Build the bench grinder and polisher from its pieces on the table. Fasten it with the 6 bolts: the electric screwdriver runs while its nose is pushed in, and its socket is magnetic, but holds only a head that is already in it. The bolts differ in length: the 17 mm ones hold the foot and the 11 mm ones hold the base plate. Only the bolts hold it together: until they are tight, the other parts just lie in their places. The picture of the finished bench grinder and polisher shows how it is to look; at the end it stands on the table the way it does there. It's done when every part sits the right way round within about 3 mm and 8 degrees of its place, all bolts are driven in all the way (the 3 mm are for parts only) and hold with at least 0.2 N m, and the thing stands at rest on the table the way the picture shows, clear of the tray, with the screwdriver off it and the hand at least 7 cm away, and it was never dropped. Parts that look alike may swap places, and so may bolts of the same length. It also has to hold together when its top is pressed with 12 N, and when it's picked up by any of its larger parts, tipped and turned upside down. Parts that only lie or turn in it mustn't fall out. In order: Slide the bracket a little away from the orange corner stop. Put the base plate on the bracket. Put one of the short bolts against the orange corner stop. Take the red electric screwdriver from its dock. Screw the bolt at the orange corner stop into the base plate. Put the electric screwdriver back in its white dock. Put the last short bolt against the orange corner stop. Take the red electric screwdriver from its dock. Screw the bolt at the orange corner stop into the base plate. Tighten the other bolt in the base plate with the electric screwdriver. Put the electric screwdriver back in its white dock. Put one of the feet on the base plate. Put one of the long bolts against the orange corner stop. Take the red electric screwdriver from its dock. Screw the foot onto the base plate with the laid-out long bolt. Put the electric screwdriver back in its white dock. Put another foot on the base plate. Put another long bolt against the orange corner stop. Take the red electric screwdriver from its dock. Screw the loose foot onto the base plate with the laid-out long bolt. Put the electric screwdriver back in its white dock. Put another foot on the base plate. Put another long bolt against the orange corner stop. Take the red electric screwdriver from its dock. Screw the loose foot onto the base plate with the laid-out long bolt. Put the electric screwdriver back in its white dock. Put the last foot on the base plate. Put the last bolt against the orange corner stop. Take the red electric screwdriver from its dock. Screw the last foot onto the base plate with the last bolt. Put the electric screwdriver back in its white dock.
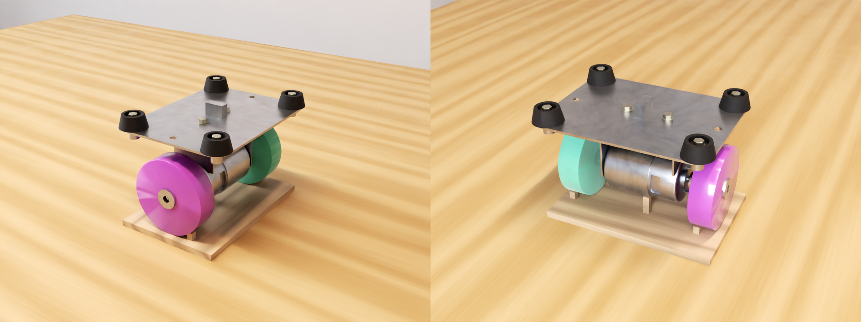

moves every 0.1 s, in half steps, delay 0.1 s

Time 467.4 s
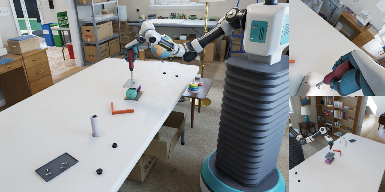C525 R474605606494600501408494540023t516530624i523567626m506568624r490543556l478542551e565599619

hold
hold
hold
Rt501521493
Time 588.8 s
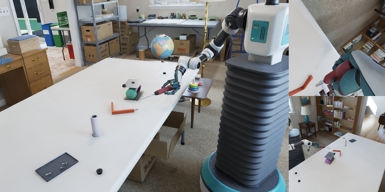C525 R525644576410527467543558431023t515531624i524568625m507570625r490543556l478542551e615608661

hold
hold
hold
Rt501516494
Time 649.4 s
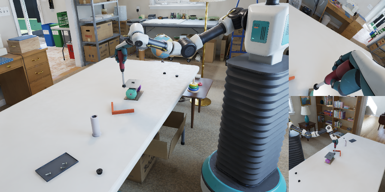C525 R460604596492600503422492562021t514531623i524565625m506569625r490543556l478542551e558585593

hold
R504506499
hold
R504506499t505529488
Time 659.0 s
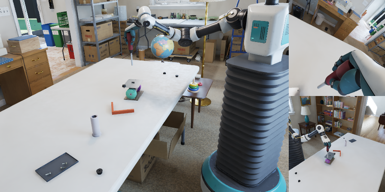C525 R471586644492600500422494562021t516531624i523565625m507570625r490543556l478542551e563580642

hold
R504494499
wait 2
Ri500495499
Rt499518494 B503502500
B508506500
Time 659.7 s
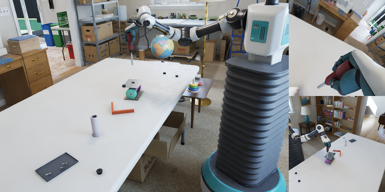C525 R471586644492600500422494562021t516531624i524565625m507570625r490543556l478542551e563580641

Ri499496499 B513511500
B517514500
B522517500
B527521500
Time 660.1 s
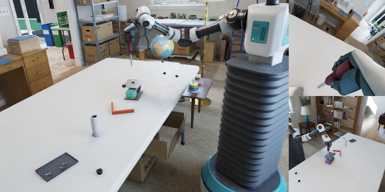C525 R469586636492600500422494562021t516531624i524564625m507570625r490543556l478542551e561580633

B531525500
B535528500
B538530499
B541533499
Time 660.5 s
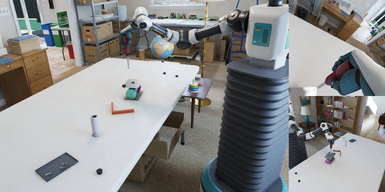C525 R465586619492600500422494562021t516531624i524564625m507570625r490543556l478542551e556580614

Rt500519493 B544535500
B547537500
B548538500
B550540500
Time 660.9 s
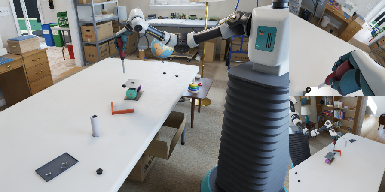C525 R458586595492600500422494562021t516531624i524564625m507570625r490543556l478542551e550580590

B552541500
B551541499
B552541499
B552541500
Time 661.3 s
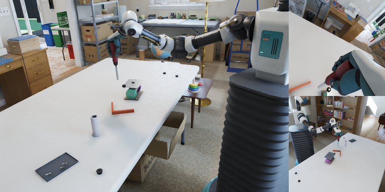C525 R451587568492600500422494562021t516531624i524564625m507570625r490543556l478542551e543580562

B551541500
B550540499
B548538499
B545536500
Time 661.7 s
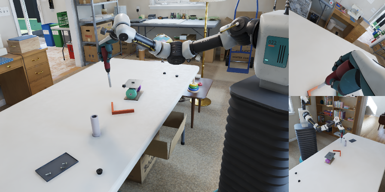C525 R444586541492600500422494562021t516531624i524564625m507570625r490543556l478542551e536580535

B543534500
B540532500
B537530500
Rm499486494 B534527500
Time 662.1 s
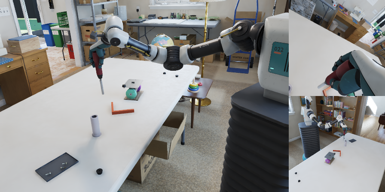C525 R438587518492600500422494562021t516531624i524564625m507570625r490543556l478542551e530580514

B530523500
B525520500
B521516499
B516513499
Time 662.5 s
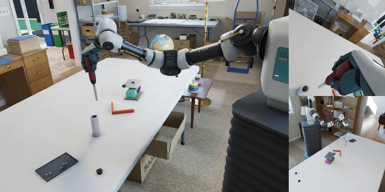C525 R434587503492600500422494562021t516531624i524564625m506570625r490543556l478542551e527580500

B512509500
B506505500
hold
hold
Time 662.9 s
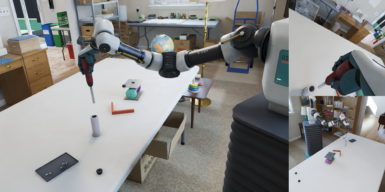C525 R433586498492600500422494562021t516531624i524564625m506570625r490543556l478542551e526580496

hold
Rt499519493
hold
Ri499497499
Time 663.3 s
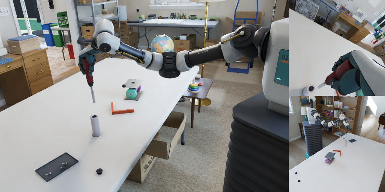C525 R433586499492600500422494562021t516531624i524564625m506570625r490543556l478542551e526580496

hold
hold
hold
hold
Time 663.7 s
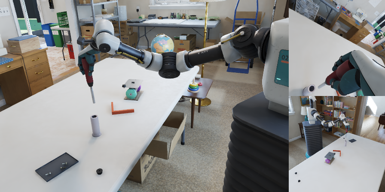C525 R433586498492600500422494562021t516532624i523565625m506570625r490543556l478542551e526580496

hold
hold
R504498499
R505506497
R503516496
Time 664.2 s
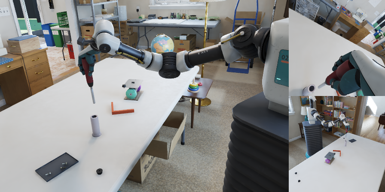C525 R433588498492600500422494562021t516532624i523565625m506570625r490543556l478542551e526580496

R503522496500498502500
R505530497
R505532497
R504526499
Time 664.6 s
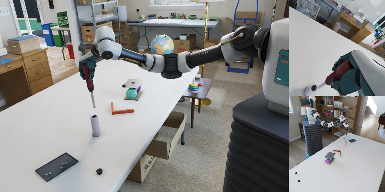C525 R433595497492600500421494562021t516532624i523565625m506570625r490543556l478542551e529582499

R502520498
R504512499
R504506499
R504500499
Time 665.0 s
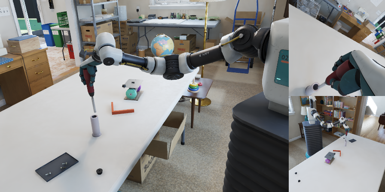C525 R433599497492600500421494562021t516532624i523565625m506570625r490543556l478542551e530584500

hold
hold
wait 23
R502496500500500502500m500485494
R502500500497500504500
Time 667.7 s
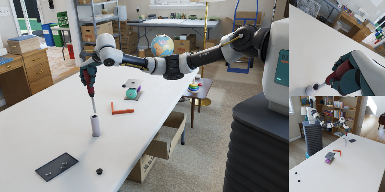C525 R433599497492600499421494562021t516532624i523565625m506570625r490543556l478542551e530584500

R502506498497500505500
R502512498497500505500
R502520498497500504500
R502524498498500502500
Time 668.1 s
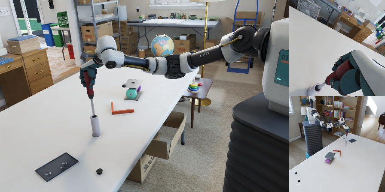C525 R432603497488599497422493562021t516531624i523565625m507570625r490543556l478542551e532584503

R504530499
R504536501
R504542501
R504546499
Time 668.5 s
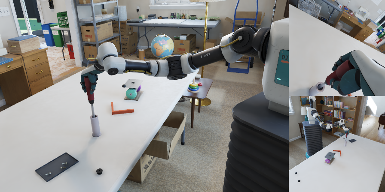C525 R432611497488599496422493562021t516531624i523565625m507570625r490543556l478542551e534587503

R504546499
R504542501
R504530499
R504518499
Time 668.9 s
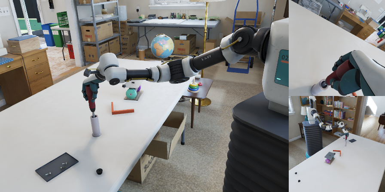C525 R432621497488599496422493562021t516531624i523565625m507570625r490543556l478542551e536591502

R504508499
hold
hold
hold
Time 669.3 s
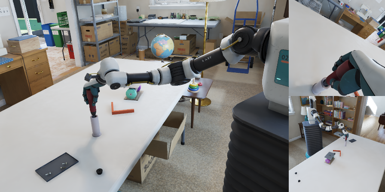C525 R432624497488599496422493562021t516531624i523565625m507570625r490543556l478542551e537592501

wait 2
R502496500
R502500500
R504504499
R504506499
R504506499
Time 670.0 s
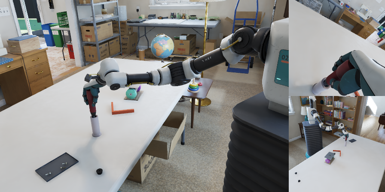C525 R432625497488599496422493562021t516531624i523565625m507570625r490543556l478542551e537593501

R502506500
R502506500
R504506499m499485494
R504506499
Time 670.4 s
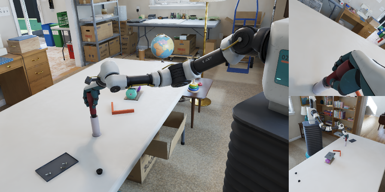C525 R432628497488599496422493562021t516531624i523565625m507570625r490543556l478542551e537594500

R502506498
R502506500
R504494501
hold
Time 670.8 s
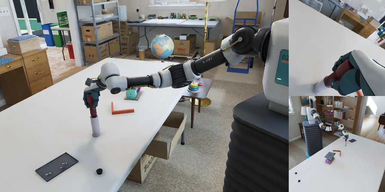C525 R432629497488599496422493562021t516531624i523564625m506570625r490543556l478542551e537594500

hold
hold
hold
hold
Rt499518494m499486495
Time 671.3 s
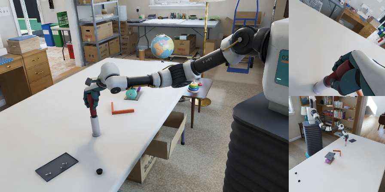C525 R432629497488599496422493562021t516531624i523565625m506570625r490543556l478542551e537594500

R502496500t499509498i500499500m500493498
Rt500499500i500501500m501500500
Rt500498500i500502500m500502500
Rt500497500i500504500m500504500
hold
Rm500501500
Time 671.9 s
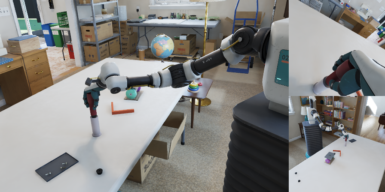C525 R432629497488599496422493562028t516528624i523568625m506574625r490543556l478542551e537594500

Rt500499500m500497500
Rt499497500i500501500r500499502l500499501
Rt499484500i500513500m500510500r500497504l500498505
Rt499481500i500517500m500515500r500499505l500499504
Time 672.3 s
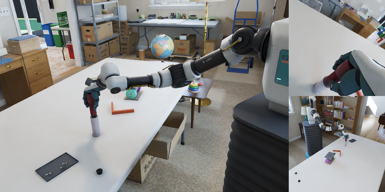C525 R432629497488599497422493562036t515522624i524573625m506574625r490542558l478540552e537594500

Rr500499503l501498504
Rt500493500i500506500r500500502l501499504
Rr500500502l501500504
Rr500500502
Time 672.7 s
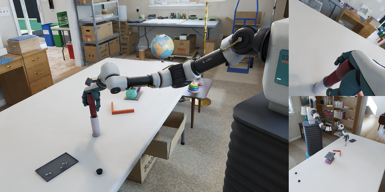C525 R432629497488599497422493562064t515507624i524586625m506586625r490541562l479539558e537594500

Rr500500502
Rr500500502l500500501
R502494498r500500502
R502488498r500500502
R502472498
R502452498r500499501
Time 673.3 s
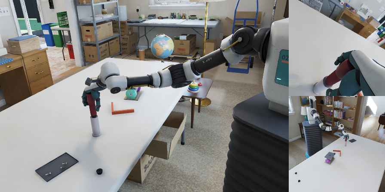C525 R432628497488599497422493562064t515507624i524586625m506586625r490541565l479539560e537593500

R502430498
R502412498
R502408498
R502414498
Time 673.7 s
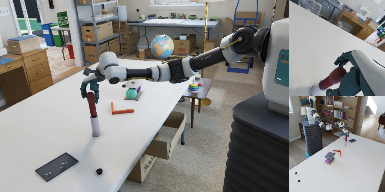C525 R432613497488599497422492562064t515507624i524586625m506586625r490540566l479539560e534587503

R504432499
R504450499
R502472500
R502486500
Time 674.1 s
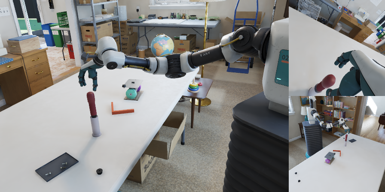C525 R432601497488599496422493562064t515507624i524586625m506586625r490540566l479539560e532583503

hold
hold
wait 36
Rt500498501i499504501m499494498
Rt500491501i496510501m499475488
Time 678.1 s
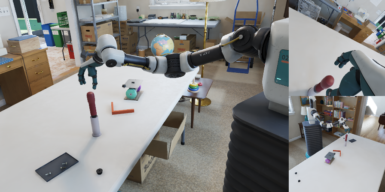C525 R432600497488599496422493562065t515507624i523588626m506585625r490540566l479539560e531583503

Rt500485500i494515499m499463470
Rt500485498i494513498m500468458
Rt500490498i495508498m501484468
hold
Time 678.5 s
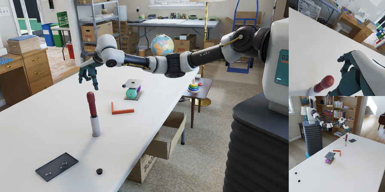C525 R432600497488599496422493562070t515490624i516605624m506544582r490540566l479539560e531583503

Rm501498493
Rm500500495
hold
hold
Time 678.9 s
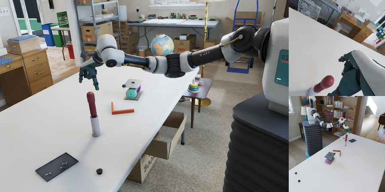C525 R432600497488599496422493562072t515488623i515605624m506544574r490540566l479539560e531583503

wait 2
R502494498
R503488496t500503501i500499501
R504488491498496500500t500516502i500489502
R502492480496488497500t500513501i500488501
R501504465495480495500t500511500i500486501
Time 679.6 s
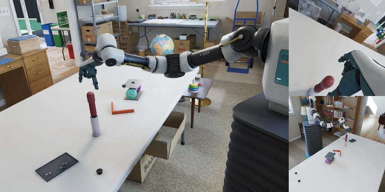C525 R432599496489599495420494560058t515498625i515598625m506544574r490540566l479539560e531583502

R501518447493472493500t500508499i500489500
R501534433491464492500t500512500i500488500
R504548421489458492500t500513500i500489500
R507558416487456493500t500512500i500489500
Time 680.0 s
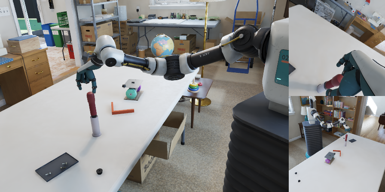C525 R432605484496599489409501541037t515511624i515582626m506544574r490540566l479539560e530586498

R511560416485456495500t500508500i500495500
R514562421485456495500t500502500i500496500
R516562424482456496500t500502500
R517564424480458498500t500502499i500494499
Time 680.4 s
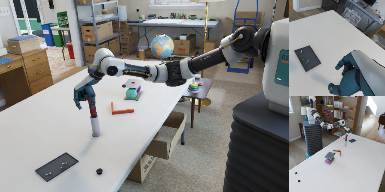C525 R434618466506598479401508509024t515520625i515574626m506543574r490540566l479539560e532592494

R519566424480462498500t501509498i501488498m500500497r500501498l500500498
R520570431478466500500t500501500i499500500m500500501r500501500l500499500
R521574437475468501500t500498501i500504501m500500501r500500501
R525580446475472501500l500500501
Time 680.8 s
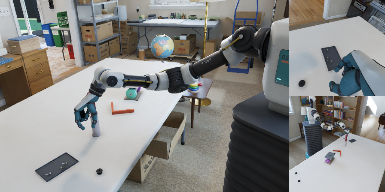C525 R438634450515593467402508480017t515524624i515569625m506543573r490541565l479539559e533598489

R528582453477478502500i500502500
R528578463479484502500
R524568472481490502500
R520550484485496503500
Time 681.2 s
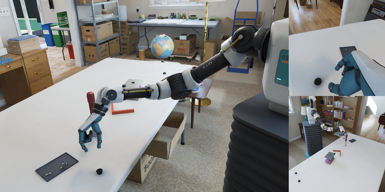C525 R443651440520587455407503464021t515521625i515572625m506543574r490540566l478539560e536603484

R516532491489498502500
R511518496
hold
hold
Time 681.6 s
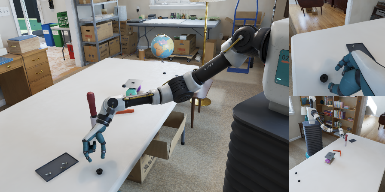C525 R445658439520584450407500463022t515521625i515572625m506543574r490540566l478539560e537604484

hold
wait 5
R505498497
R506502493
R509510486
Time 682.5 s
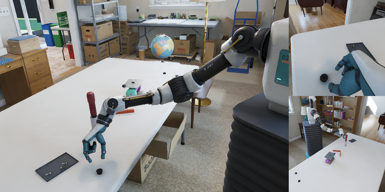C525 R446658438520584450407500463022t515521625i515572625m506543574r490540566l478539560e537604483

R513516478
R516520473
R514522472500500502500
R510518480
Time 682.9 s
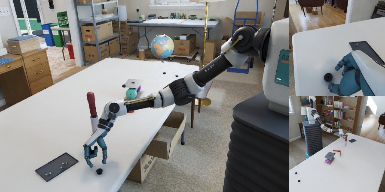C525 R447663434520584450407500463022t515521625i515572625m506543574r490540566l478539560e538607480

R509514486
R506510489
R506506493
R505502497
